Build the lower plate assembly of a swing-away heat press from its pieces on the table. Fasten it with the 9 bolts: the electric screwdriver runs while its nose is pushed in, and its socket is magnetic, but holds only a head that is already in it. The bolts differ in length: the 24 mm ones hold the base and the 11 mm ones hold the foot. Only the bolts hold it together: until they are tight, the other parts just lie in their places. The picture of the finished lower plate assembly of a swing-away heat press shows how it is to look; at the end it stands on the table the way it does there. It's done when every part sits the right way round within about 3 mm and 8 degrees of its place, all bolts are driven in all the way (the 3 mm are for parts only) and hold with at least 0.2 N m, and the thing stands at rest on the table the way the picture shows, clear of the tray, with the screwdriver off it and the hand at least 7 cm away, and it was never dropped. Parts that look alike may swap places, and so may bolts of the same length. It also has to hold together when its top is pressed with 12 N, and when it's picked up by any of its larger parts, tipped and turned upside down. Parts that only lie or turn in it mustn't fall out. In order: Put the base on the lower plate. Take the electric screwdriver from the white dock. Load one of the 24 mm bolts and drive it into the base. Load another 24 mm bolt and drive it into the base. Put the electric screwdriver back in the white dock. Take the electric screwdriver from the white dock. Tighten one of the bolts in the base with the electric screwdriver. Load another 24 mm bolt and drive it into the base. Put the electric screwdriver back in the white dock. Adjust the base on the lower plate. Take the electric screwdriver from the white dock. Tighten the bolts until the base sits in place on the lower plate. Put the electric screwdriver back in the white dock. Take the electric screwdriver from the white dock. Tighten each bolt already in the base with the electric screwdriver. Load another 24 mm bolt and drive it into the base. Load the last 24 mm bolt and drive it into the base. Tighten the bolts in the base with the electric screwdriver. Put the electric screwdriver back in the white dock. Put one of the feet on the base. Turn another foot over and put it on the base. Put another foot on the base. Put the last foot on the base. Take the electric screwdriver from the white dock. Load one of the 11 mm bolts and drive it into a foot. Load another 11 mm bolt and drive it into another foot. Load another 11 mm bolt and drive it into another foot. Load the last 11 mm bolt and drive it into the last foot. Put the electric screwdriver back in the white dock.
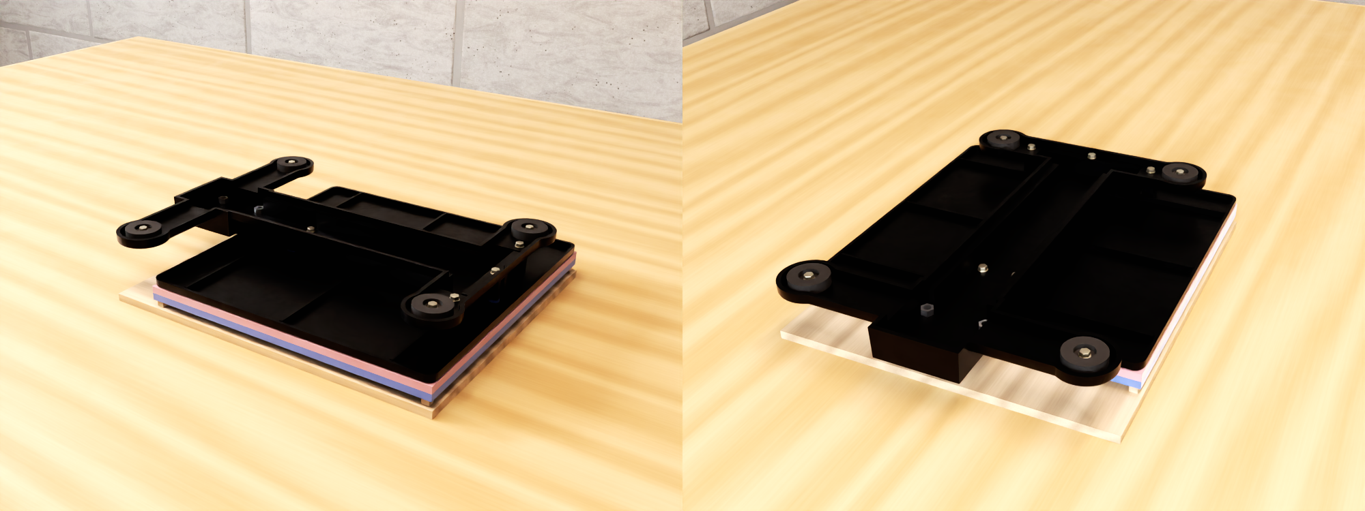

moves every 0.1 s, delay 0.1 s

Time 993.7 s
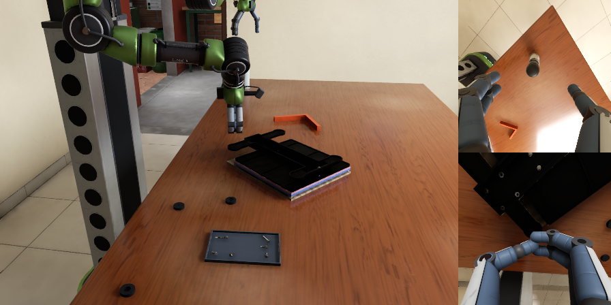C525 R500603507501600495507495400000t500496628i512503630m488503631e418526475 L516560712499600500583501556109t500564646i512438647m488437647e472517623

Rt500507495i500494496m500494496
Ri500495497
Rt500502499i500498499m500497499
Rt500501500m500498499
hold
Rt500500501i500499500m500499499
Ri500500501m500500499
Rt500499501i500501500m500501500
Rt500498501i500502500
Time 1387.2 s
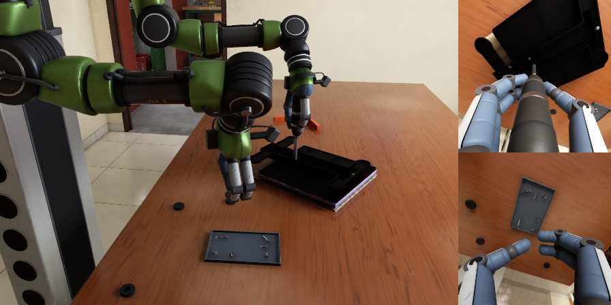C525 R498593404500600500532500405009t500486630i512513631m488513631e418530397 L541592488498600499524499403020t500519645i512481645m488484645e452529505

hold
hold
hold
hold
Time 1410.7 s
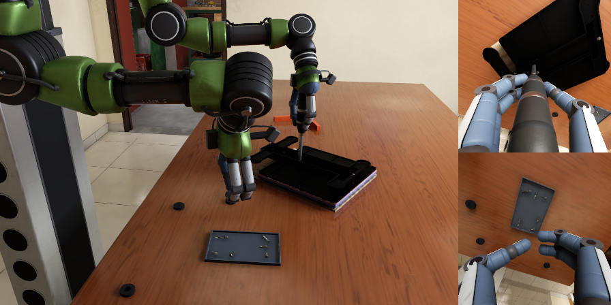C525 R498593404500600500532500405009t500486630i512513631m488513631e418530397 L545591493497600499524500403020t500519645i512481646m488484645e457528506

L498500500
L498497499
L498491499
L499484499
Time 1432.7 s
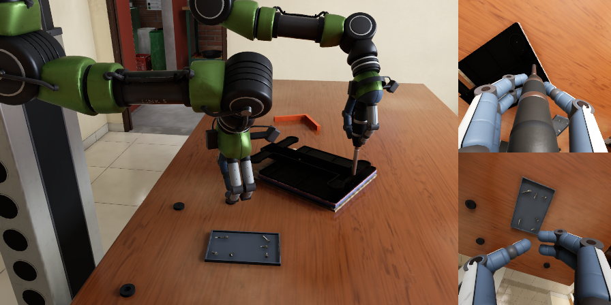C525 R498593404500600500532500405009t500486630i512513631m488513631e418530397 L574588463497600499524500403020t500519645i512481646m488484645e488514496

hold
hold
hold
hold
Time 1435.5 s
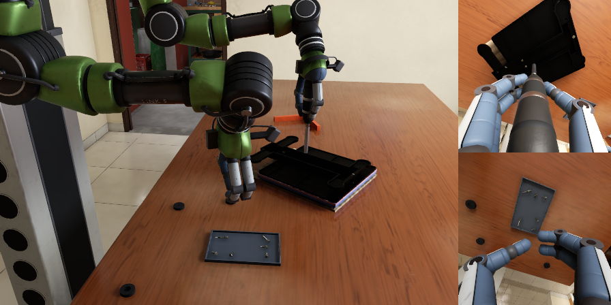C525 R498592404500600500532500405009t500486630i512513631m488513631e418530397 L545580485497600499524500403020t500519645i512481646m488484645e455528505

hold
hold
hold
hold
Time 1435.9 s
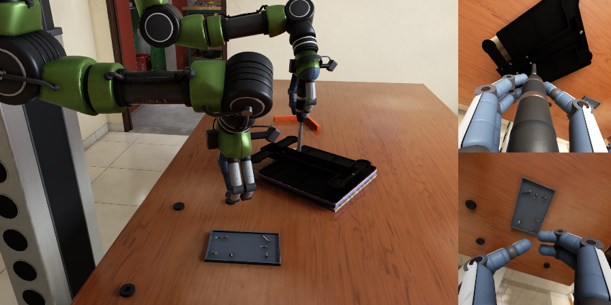C525 R498593404500600500532500405009t500486630i512513631m488513631e418530397 L543581486497600500524500403020t500519645i512481646m488484645e454528505

hold
hold
hold
hold
hold
hold
hold
hold
hold
hold
hold
hold
hold
hold
hold
hold
hold
hold
hold
hold
hold
hold
hold
hold
hold
hold
hold
hold
hold
hold
hold
hold
hold
hold
hold
hold
hold
hold
hold
hold
hold
hold
hold
hold
hold
hold
hold
hold
hold
hold
hold
hold
hold
hold
hold
hold
hold
hold
hold
hold
hold
hold
hold
hold
hold
hold
hold
hold
hold
hold
hold
hold
Li500526488
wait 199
Li500527488
hold
hold
hold
hold
hold
hold
hold
hold
hold
hold
hold
hold
hold
hold
hold
hold
hold
hold
hold
hold
hold
hold
hold
hold
hold
hold
hold
hold
hold
hold
hold
hold
hold
hold
hold
hold
hold
hold
hold
hold
hold
hold
hold
hold
hold
hold
hold
hold
hold
hold
hold
hold
hold
hold
hold
hold
hold
hold
hold
hold
hold
hold
hold
hold
hold
hold
hold
hold
hold
hold
hold
hold
hold
hold
hold
hold
hold
hold
hold
hold
hold
hold
hold
hold
hold
hold
hold
hold
hold
hold
hold
L499499501
L498501502
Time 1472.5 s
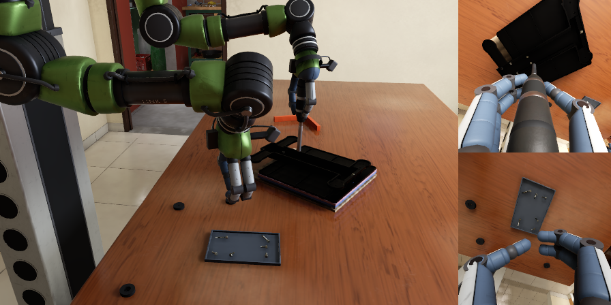C525 R498593404500600500532500405009t500486630i512513631m488513631e418530397 L543581486497600500524500403020t500519645i512481646m488484645e454528505

L496504504
L494507506
L494509506
L495510505
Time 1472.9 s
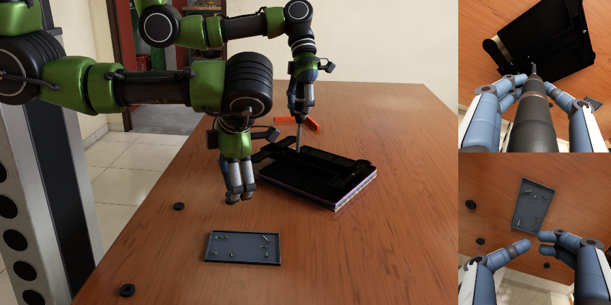C525 R498593404500600500532500405009t500486630i512513631m488513631e418530397 L542583488497600500524500403020t500519645i512481646m488484645e453529505

L496511503
L497511502
L498510501
L499508500
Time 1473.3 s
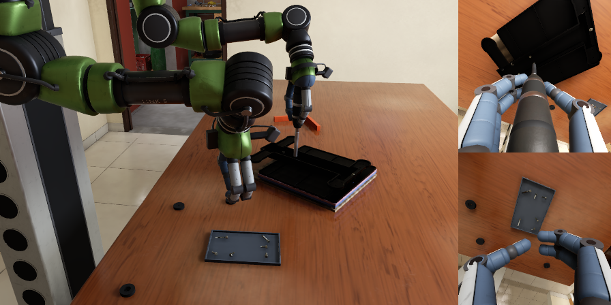C525 R498593404500600500532500405009t500486630i512513631m488513631e418530397 L541587488497600500524500403020t500519645i512481646m488484645e452529505

L499505500
L499502500
hold
hold
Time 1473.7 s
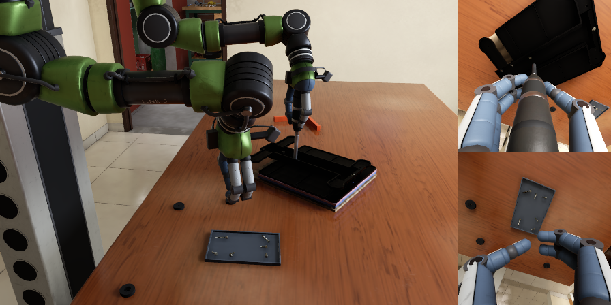C525 R498593404500600500532500405009t500486630i512513631m488513631e418530397 L541588488497600500524500403020t500519645i512481646m488484645e453529505

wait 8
L499499500
L499502500
L499504500
L499505500
L499505500
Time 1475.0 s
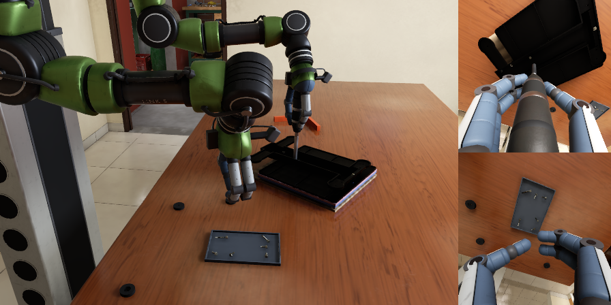C525 R498593404500600500532500405009t500486630i512513631m488513631e418530397 L541589488497600500524500403020t500519645i512481646m488484645e453529505

L499505500
L499506500
L498506500
hold
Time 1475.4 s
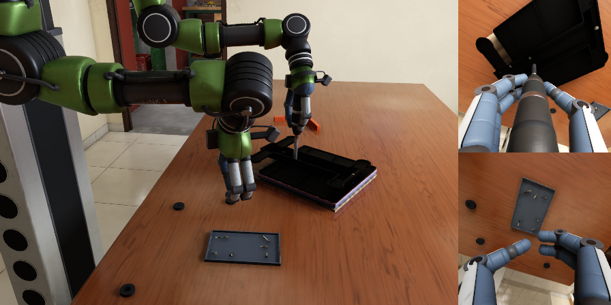C525 R498593404500600500532500405009t500486630i512513631m488513631e418530397 L541591488497600499524500403020t500519645i512481646m488484645e453529505

L498503500t500469484
hold
L498503500
hold
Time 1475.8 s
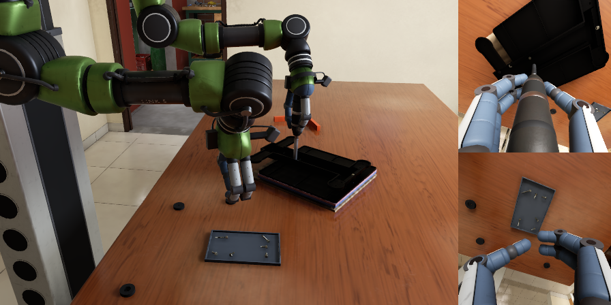C525 R498593404500600500532500405009t500486630i512513631m488513631e418530397 L541591488497600500524500403020t500519645i512481646m488484645e453529505

hold
L498503501
hold
hold
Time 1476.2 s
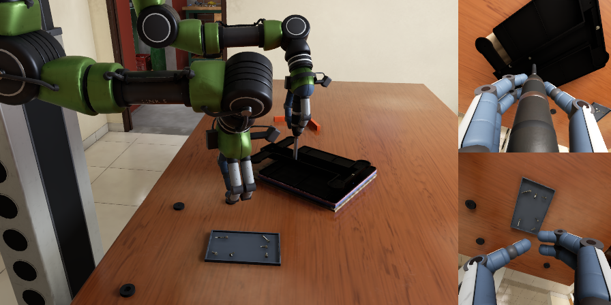C525 R498593404500600500533500405009t500486630i512513631m488513631e418530397 L541591488497600500524500403020t500519645i512481646m488484645e453529505

L499504500
hold
hold
hold
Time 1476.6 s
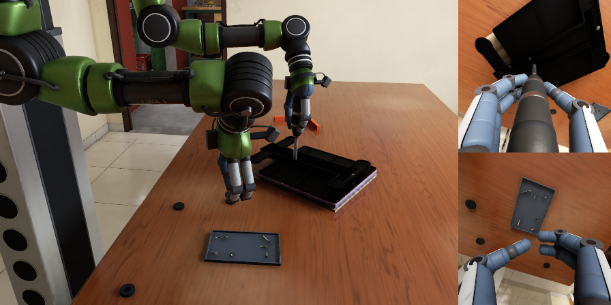C525 R498593404500600500532500405009t500486630i512513631m488513631e418530397 L541592488497600500524500403020t500519645i512481646m488484645e453529505

hold
hold
hold
hold
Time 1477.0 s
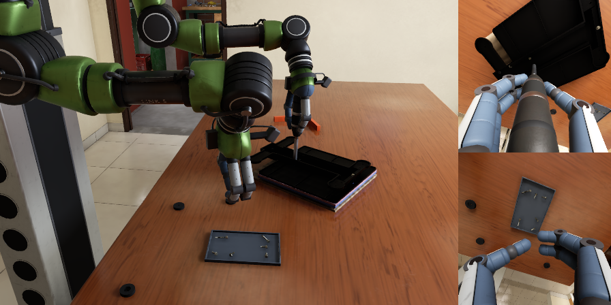C525 R498593404500600500532500405009t500486630i512513631m488513631e418530397 L541592488497600500524500403020t500519645i512481646m488484645e453529505

hold
hold
hold
hold
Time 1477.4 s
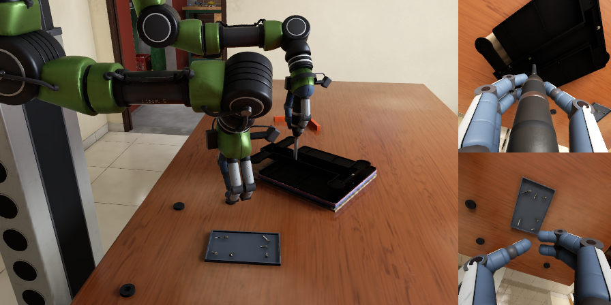C525 R498593404500600500532500405009t500486630i512513631m488513631e418530397 L541592488497600500524500403020t500519645i512481646m488484645e453529505

hold
hold
hold
hold
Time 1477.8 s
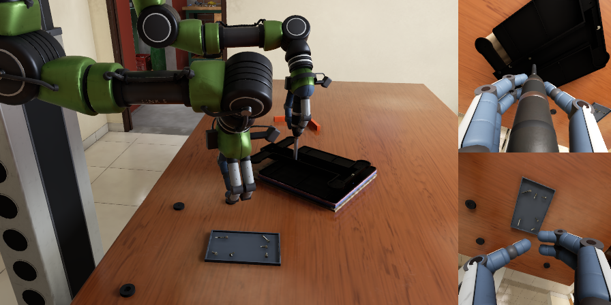C525 R498593404500600500532500405009t500486630i512513631m488513631e418530397 L541592488497600500524500403020t500519645i512481646m488484645e453529505

hold
hold
hold
hold
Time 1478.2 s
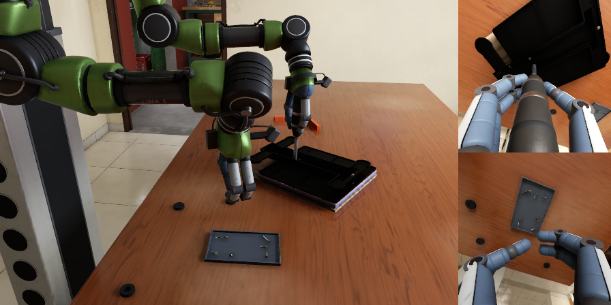C525 R498593404500600500532500405009t500486630i512513631m488513631e418530397 L541592488497600500524500403020t500519645i512481646m488484645e453529505

hold
hold
hold
L498502500
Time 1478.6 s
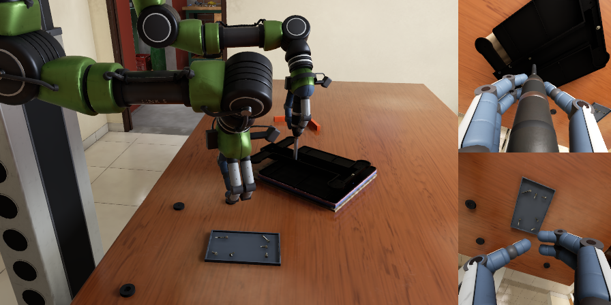C525 R498593404500600500532500405009t500486630i512513631m488513631e418530397 L541592488497600500524500403020t500519645i512481646m488484645e453529505

L498501500
L498499500
L499495501
L499489501
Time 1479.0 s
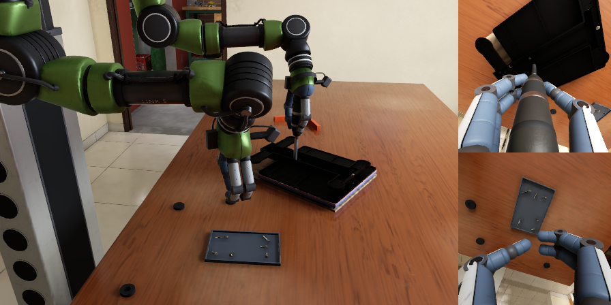C525 R498593404500600500532500405009t500486630i512513631m488513631e418530397 L541591488497600500524500403020t500519645i512481646m488484645e453529505

L499481501
L501473501
L507471503
L512475505
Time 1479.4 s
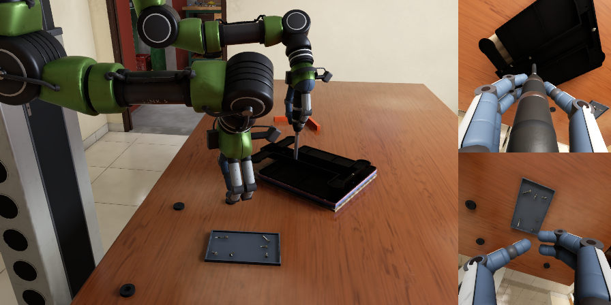C525 R498593404500600500532500405009t500486630i512513631m488513631e418530397 L541587489497600500524500403020t500519645i512481646m488484645e452529505

L516482506
L516488506
L511494505
hold
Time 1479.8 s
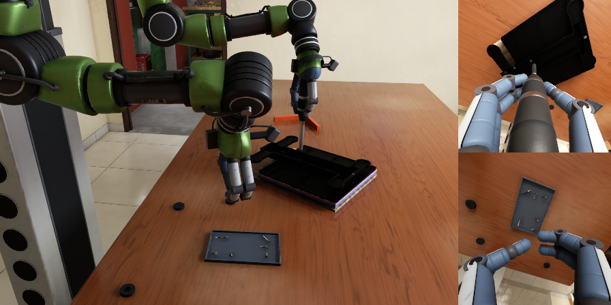C525 R498593404500600500532500405009t500486630i512513631m488513631e418530397 L546581490497600500524500403020t500519645i512481646m488484645e458528506

hold
hold
hold
hold
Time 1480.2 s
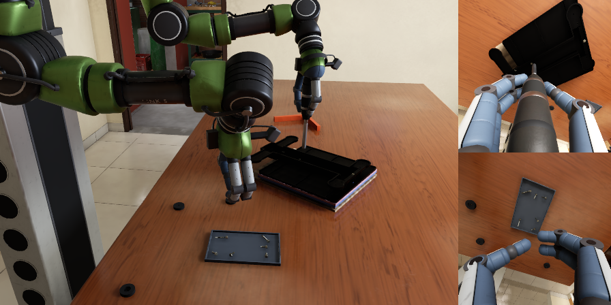C525 R498593404500600500532500405009t500486630i512513631m488513631e418530397 L547581491497600500524500403020t500519645i512481646m488484645e458528506

hold
hold
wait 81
L498500500
L497502501
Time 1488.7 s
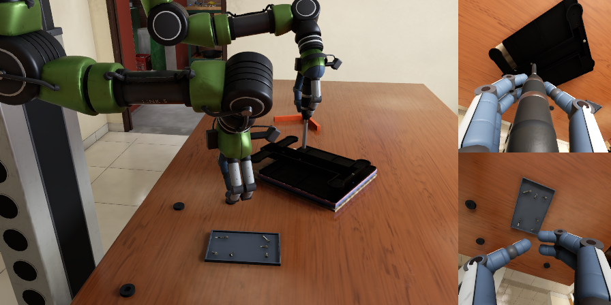C525 R498593404500600500532500405009t500486630i512513631m488513631e418530397 L547581491497600500524500403020t500519645i512481646m488484645e458528506

L494505503
L493507505
L493509505
L494510504
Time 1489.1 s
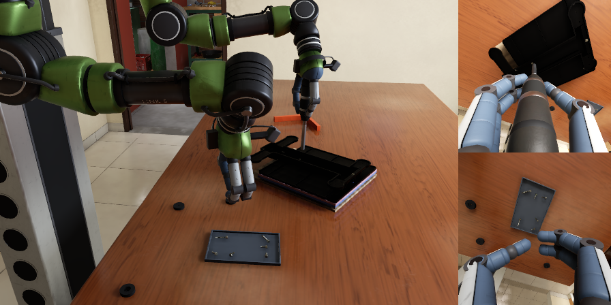C525 R498593404500600500532500405009t500486630i512513631m488513631e418530397 L546583492497600500524500403020t500519645i512481646m488484645e457528506

L496510503
L497510501
L499509500
L499507500
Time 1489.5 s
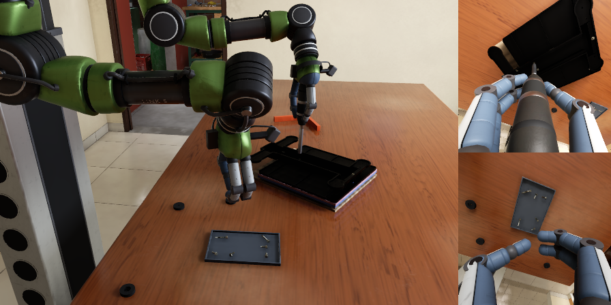C525 R498593404500600500532500405009t500486630i512513631m488513631e418530397 L545586493497600500524500403020t500519645i512481646m488484645e456528506

hold
hold
hold
hold
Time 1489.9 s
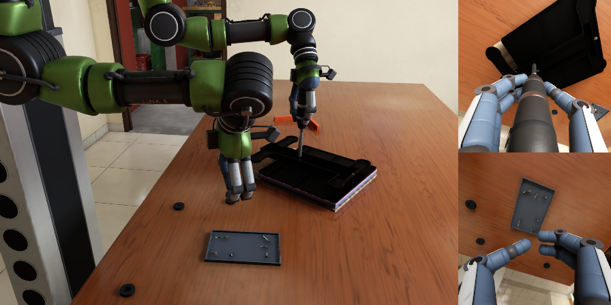C525 R498593404500600500532500405009t500486630i512513631m488513631e418530397 L545588493497600500524500403020t500519645i512481646m488484645e456528506

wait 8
L499499500i500527487
L499501500
L499504500
L499505500
L499505500
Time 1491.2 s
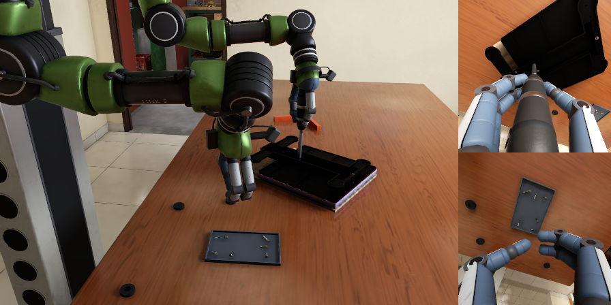C525 R498593404500600500532500405009t500486630i512513631m488513631e418530397 L545589493497600500524500403020t500519645i512481646m488484645e456528506

L499505500
L499506500
L498506500
L498504500
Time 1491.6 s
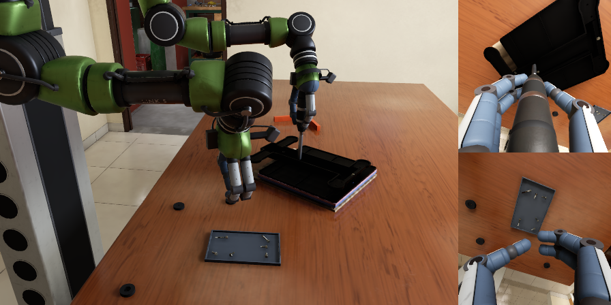C525 R498593404500600500532500405009t500486630i512513631m488513631e418530397 L545590493497600500524500403020t500519645i512481646m488484645e457528506

hold
L498502500499500500500
hold
L498503500
